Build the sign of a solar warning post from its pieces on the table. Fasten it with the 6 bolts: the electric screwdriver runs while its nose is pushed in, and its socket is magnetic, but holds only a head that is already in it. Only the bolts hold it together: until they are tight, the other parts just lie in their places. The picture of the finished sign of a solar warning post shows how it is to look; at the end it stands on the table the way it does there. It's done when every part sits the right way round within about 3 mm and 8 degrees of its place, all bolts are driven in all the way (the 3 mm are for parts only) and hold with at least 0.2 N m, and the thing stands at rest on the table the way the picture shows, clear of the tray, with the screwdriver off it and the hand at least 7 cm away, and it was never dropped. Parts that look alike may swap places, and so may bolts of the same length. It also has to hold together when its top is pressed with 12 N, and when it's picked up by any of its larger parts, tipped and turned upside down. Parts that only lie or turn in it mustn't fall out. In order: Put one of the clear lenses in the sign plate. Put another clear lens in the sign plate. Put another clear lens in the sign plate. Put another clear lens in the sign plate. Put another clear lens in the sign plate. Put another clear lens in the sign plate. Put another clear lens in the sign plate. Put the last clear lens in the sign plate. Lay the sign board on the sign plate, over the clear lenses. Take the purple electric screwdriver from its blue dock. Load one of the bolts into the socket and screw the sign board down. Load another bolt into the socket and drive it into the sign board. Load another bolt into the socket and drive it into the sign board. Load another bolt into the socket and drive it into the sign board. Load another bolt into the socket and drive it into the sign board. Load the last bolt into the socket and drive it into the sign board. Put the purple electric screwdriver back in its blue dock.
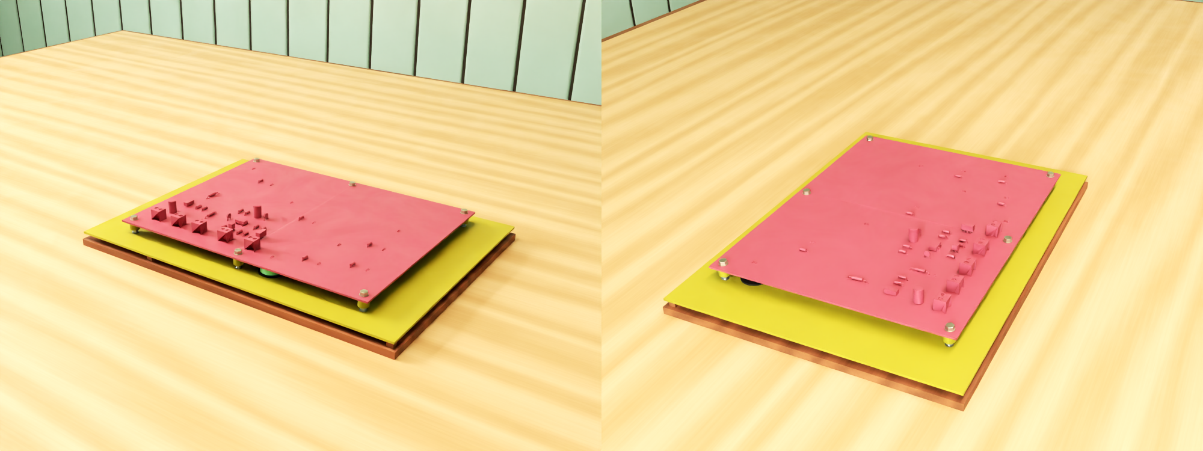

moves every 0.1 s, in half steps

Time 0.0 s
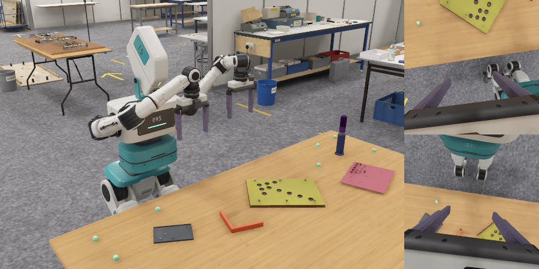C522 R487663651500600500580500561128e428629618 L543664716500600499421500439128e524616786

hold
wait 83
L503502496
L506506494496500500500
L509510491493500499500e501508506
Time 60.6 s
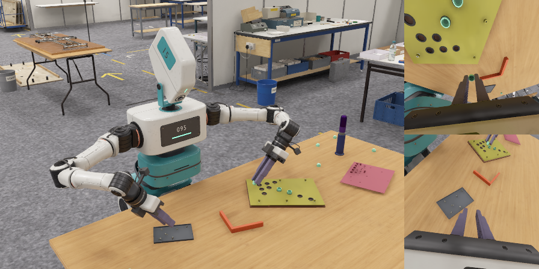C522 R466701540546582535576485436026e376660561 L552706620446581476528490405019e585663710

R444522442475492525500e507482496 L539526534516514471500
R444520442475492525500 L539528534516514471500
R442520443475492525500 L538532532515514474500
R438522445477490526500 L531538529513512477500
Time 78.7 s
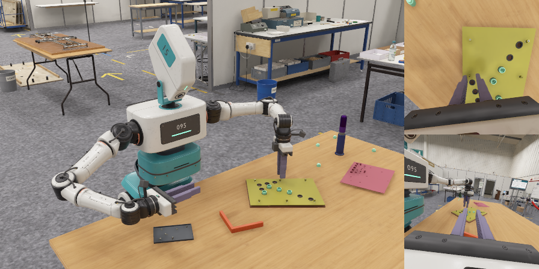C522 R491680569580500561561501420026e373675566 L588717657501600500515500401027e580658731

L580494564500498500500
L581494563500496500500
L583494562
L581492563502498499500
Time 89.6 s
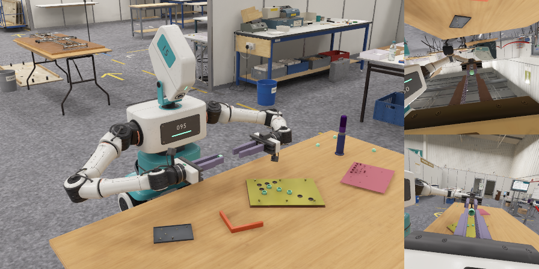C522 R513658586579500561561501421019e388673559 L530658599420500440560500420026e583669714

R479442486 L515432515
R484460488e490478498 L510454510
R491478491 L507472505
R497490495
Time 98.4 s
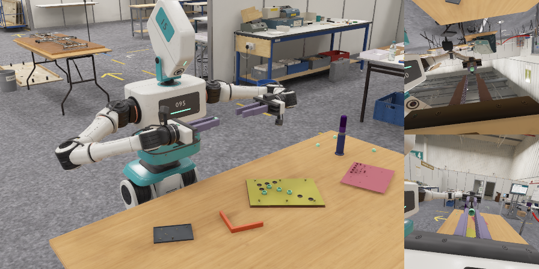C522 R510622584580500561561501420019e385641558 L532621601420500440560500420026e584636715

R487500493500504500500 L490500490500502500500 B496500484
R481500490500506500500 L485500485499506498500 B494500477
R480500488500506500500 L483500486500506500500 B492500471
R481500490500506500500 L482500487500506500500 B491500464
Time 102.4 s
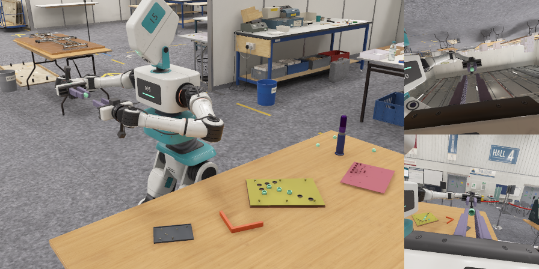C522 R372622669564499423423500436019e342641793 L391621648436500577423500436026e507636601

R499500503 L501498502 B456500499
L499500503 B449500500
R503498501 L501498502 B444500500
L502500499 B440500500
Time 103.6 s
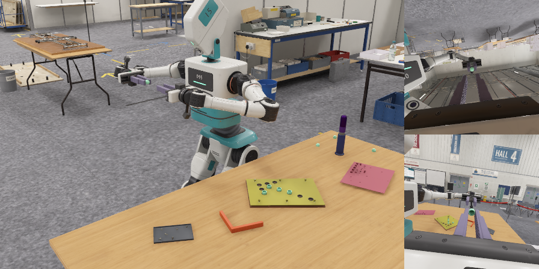C522 R434621720563499422422500437019e404641844 L452621699437500577423500437026e568636651

L500500500 B452500500
R499502498 B460500500
B468500500
L496502497 B476500500
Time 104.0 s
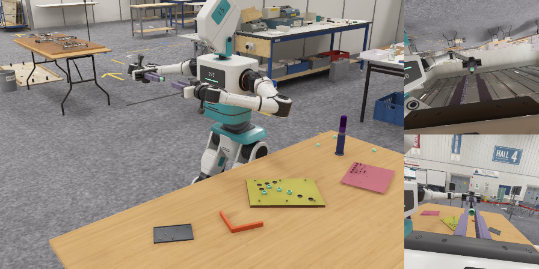C522 R448621732563499422422500437019e418641856 L467621711437500577423500437026e583636663

B485500500
B494500500
R499500498500498500500 L498502496 B499500503
R502500495 L503502494500498500500 B501500510
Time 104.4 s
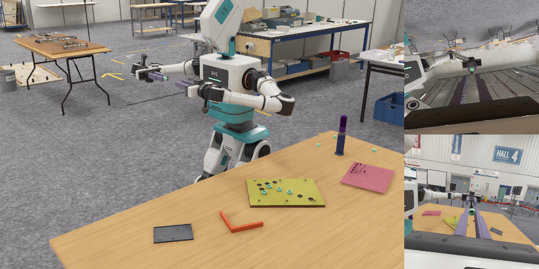C522 R451622734564499423423500436019e421641858 L470621713437500577423500437026e586636666

R509500488500496500500 L513500491500496500500 B500500518
R515500481500494500500 L517498486500494500500 B499500525
R516500480501494502500 L519500485500494500500 B499500533
R516500480501494502500 L520500487500494500500 B500500540
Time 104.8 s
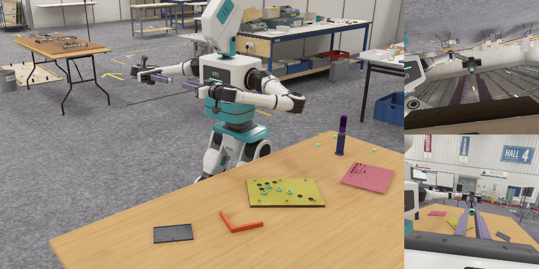C522 R459622724572500431431500428019e416642843 L479621706428500569431500428026e601635671

R517500482500494500500 L522500486500494500500 B500500546
R517500484500494500500 L520500487500494500500 B500500552
R515498485500496500500 L519500490500494500500 B500500558
R516500487500496500500 L519500492500496500500 B500500563
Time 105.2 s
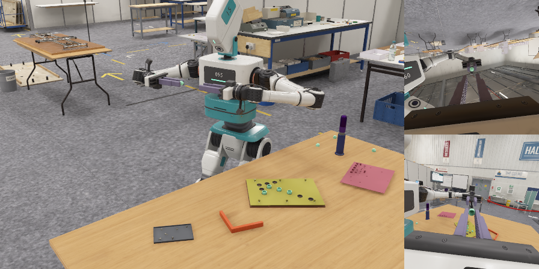C522 R476621709585500447447500415019e410642816 L500621694415500553447500415026e626634686

R515500490500496500500 L517500493500496500500 B500500567
R513500491500496500500 L515500494500496500500 B500500571
R512500493500496500500 L516500496500496500500 B500500575
R513500495 L515500499 B500500578
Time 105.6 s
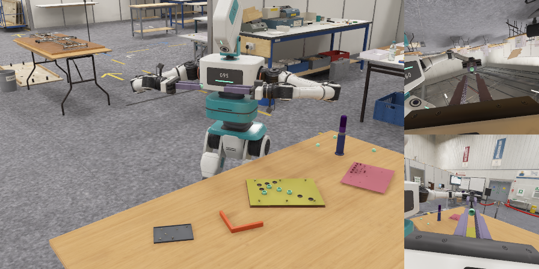C522 R500622695596500471471500404019e410643782 L527621687404500529471500404026e652633710

R512500496500498500500 L511500499500498500500 B500500579
R507500496 L506500499 B500500580
R504500498 L504500500500498500500 B500500581
R504498500500500500500 B500500581
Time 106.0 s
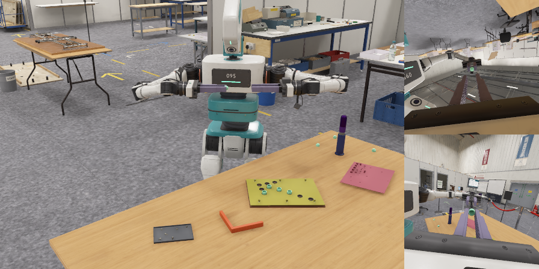C522 R528622687600500496496500400019e419643748 L556621687400500503497500400026e671633743

R503498501 B500500580
R498500501 B500500578
R493500499 L496500500500502500500 B500500575
R491500500500502500500 L493500499 B500500572
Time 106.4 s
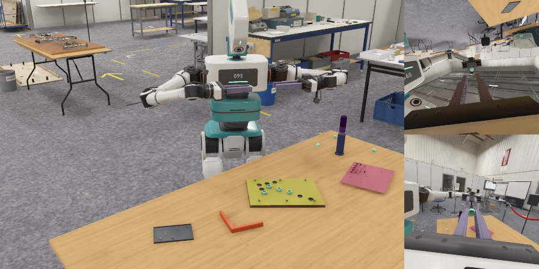C522 R555621687598500521521500402019e434643720 L582621694402500479521500402026e680633775

R490500498 L491500496500502500500 B500500568
R490500498500504500500 L490500494500504500500 B500500564
R487500498 L487500493500504500500 B500500559
R484500495500504500500 L486500494500504500500 B500500554
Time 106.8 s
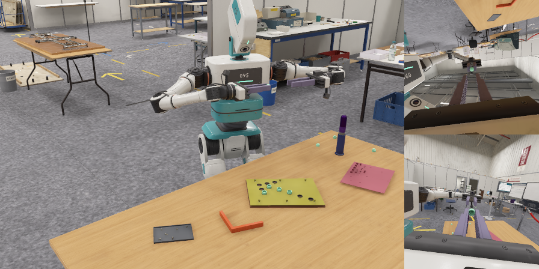C522 R575622691592500538538500408019e449643701 L600621702408500462538500408026e681634800

R481500494500504500500 L485498492500504500500 B500500548
R481500494500506500500 L483498489500506500500 B500500541
R480500493500506500500 L482500487500506500500 B500500534
R479500491500506500500 L482502487500506500500 B500500527
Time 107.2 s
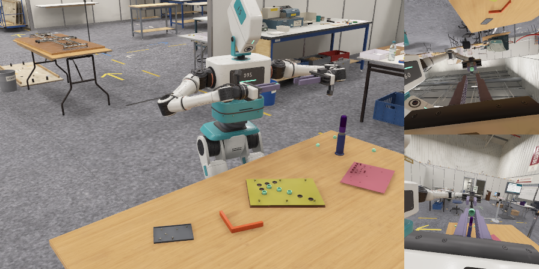C522 R584622694589500546546500411019e458642692 L609621708411500454546500411026e680635812

R477500492500506500500 L481500485500506500500 B500500519
R477500492500506500500 L481500485500506500500 B500500512
R476500490500506500500e473492512 L478500485500506500500
R477500492500506500500 L481500485500506500500
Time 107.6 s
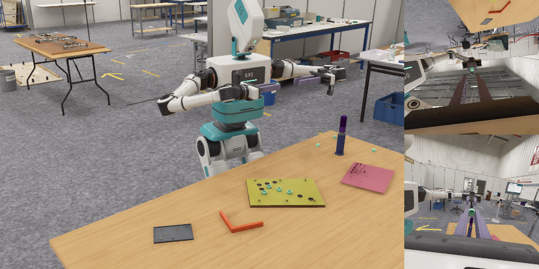C522 R583622694589500546546500411019e456641691 L608621708411500454546500411026e679636811

R483500493 L485500490500504500500
R491500496500502500500 L491500496
L498500496
R498500501 L499500498
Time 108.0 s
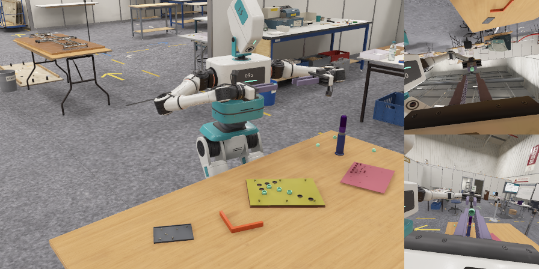C522 R581622693590500544544500410019e453641693 L606621706410500456544500410026e679637808

L499500498500502500500
hold
hold
hold
L500500500
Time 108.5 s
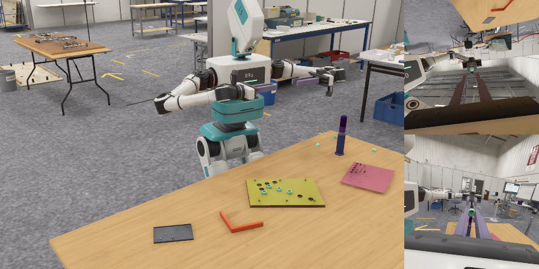C522 R581622693590500544544500410019e453641693 L605621706410500457543500410026e679637807

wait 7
R495500498 L505500502
R481504490498500501500 L524498510
R470516478496500505500 L543494518501500493500
R473544467491498514500 L562490523504502482500
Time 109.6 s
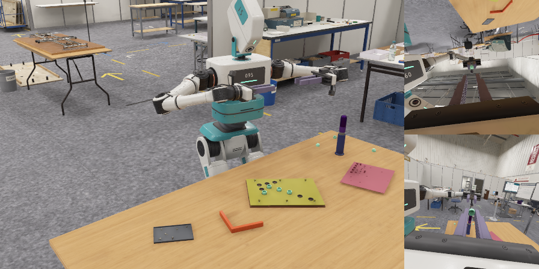C522 R577623691590502543543500410019e451641694 L611620708410502457543499410026e679636810

R481570460485496522500 L578488522505502472500
R488582457480494527500 L587488522507502467500
R492584455478494527500 L589492522508502464500
R491588453478494527500 L590502524507504462500
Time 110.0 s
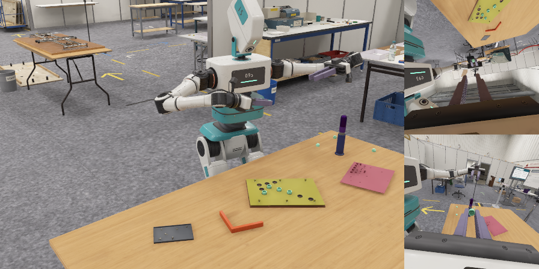C522 R573640681586524545548496412019e455640692 L629618713413526458541494409026e680630810

R489588454479496529500 L588512525507504462500e498468483
R487588455479496529500e525486484 L588520525508504464500
R488586457478494527500 L587526526508504464500
R489584454480492527500 L583536524508506464500
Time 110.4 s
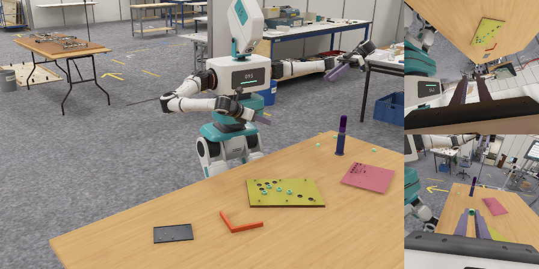C522 R571660671576549543553493415019e461638688 L649622719422550463536488408026e679624806

R489584454481494528500 L585546523508506464500
R488584452479494529500 L587556523508506464500
R486584453478492527500 L587564526510508463500e497484490
R486586453480492527500 L586570524511508465500
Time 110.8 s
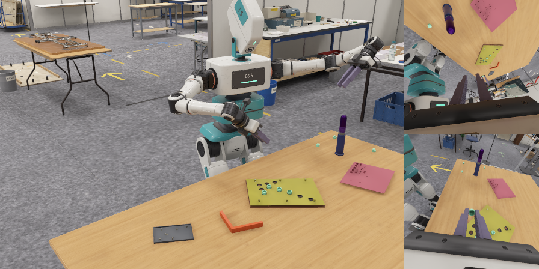C522 R568679660561569539560492420019e471637685 L669634725437571470528485405026e678620803

R485586451481492528500 L585574523510508468500
R487582450481492528500 L581580520508508468500
R489578449481492528500 L580582518509506470500
R487578450481490528500 L578584519510506472500
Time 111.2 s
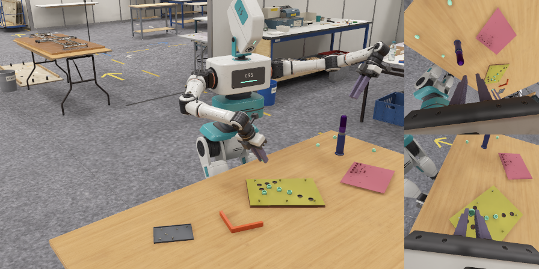C522 R564697649542585532566496425019e484638682 L687651729453586478520486403026e678621801

R486580453481490528500 L574586519508506473500
R489580458484492525500 L571588519508506473500
R492574468487496518500 L569588518509506475500
R496560480492498511500 L564588518508506477500
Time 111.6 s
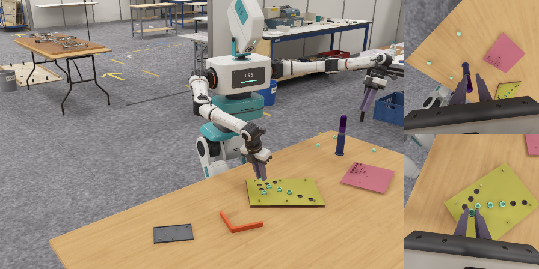C522 R562715640524594524571500430019e499641682 L703670734470594486512490401026e679625801

R500542491496498505500 L561588517508506477500
R501518497 L560590518508506477500
L557590517507506478500
L560592518507506480500
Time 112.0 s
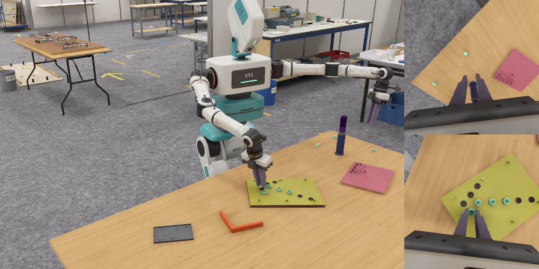C522 R562720639521595522572500431019e501643682 L716691738485599493506494400026e679630800

R501500502 L559592516507504480500
L553588515507504480500
L543580513507504483500
L525562505
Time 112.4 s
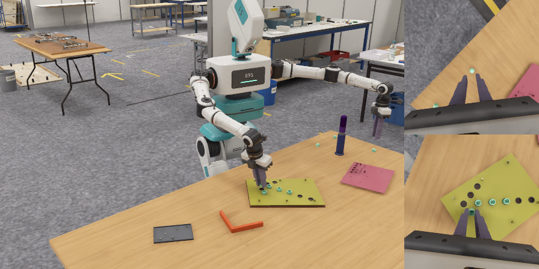C522 R562720639521595522572500431019e501643682 L728710741498600500502500400026e678636796

L510542502500500496500
L502518499
hold
hold
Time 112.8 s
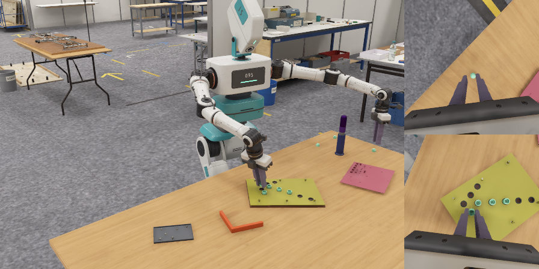C522 R562720639522595522572500430019e501643682 L729716741500600500502500400026e677639795

hold
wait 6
R500504500 L497506499500500500491
R500512500 L495518498
R500518500 L494528497
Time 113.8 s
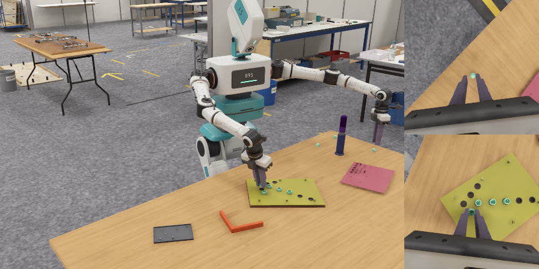C522 R562721639521595523572500431019e502643683 L728718741500600500502500400026e677639796

R501516497 L493536495
R501510497 L494536497e497508490
R501504497 L496528497
R499506498 L497518499
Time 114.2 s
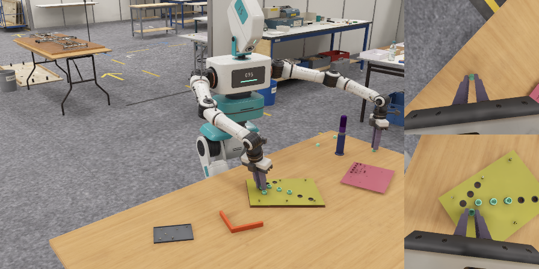C522 R562723639522595523572500431019e503644683 L727725740500600500502500400017e677641794

R498506496 L500510500
R497506495498502501500
R495508496496502505500
R495508496491500509500 L500500500500502500483
